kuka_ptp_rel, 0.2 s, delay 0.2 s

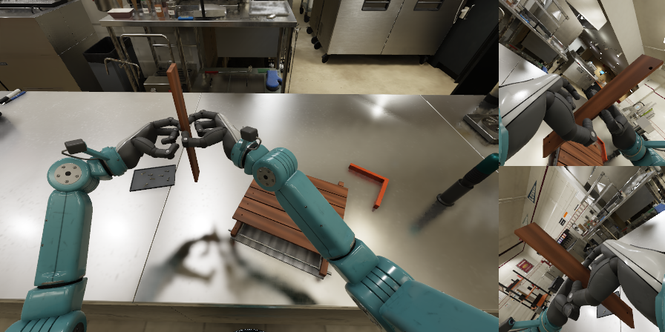R joints 36 1 -39 98 36 -29 78, 519 145 305, 0 100 2, 100 0 -2, 20, tips 17 22 107, 17 70 108, 6 45 63. L joints 20 15 7 105 87 -61 33, 519 149 279, 0 -100 0, -100 0 0, 30, tips 16 -16 107, 16 -78 108, 6 -43 74. Torso joints 297. Base. Head 0 48. Camera 151 0 591, 67 0 -74, 0 -100 0

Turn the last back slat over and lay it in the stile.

R: PTP_REL {A1 4.24, A2 4.86, A3 -3.65, A4 0.05, A5 7.77, A6 3.09, A7 -3.77}
R: GRIP(4.7)
L: PTP_REL {A1 0.76, A2 3.43, A3 0.96, A4 1.15, A5 -2.31, A6 -0.44, A7 0.00}
L: GRIP(29.8)
